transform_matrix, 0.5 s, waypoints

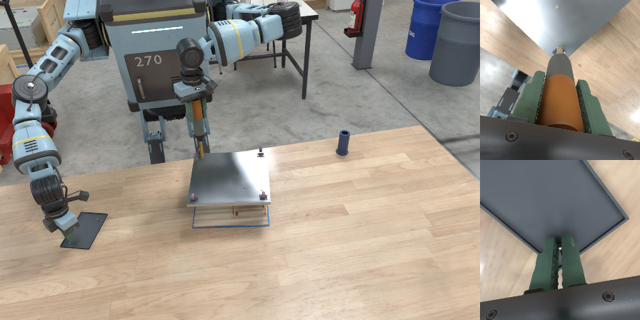R 574 -358 15, 0 0 -100, 74 67 0, 6. L 395 89 289, 0 0 -100, 37 -93 0, 34. Base. Camera 1445 56 927, -77 12 -62, 18 98 -4
right matrix: -0.669 0.743 0.004 0.574 0.743 0.669 -0.004 -0.358 -0.006 0.000 -1.000 0.015; gripper: 0.006
left matrix: 0.928 0.372 0.001 0.395 0.372 -0.928 -0.003 0.089 0.000 0.004 -1.000 0.289; gripper: 0.034
base: 0.000 0.000 0.000

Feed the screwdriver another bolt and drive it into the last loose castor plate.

right matrix: -0.664 0.748 0.003 0.574 0.748 0.664 -0.006 -0.358 -0.006 -0.002 -1.000 0.015; gripper: 0.000
left matrix: 0.928 0.373 -0.001 0.395 0.373 -0.928 -0.007 0.089 -0.003 0.006 -1.000 0.283; gripper: 0.001
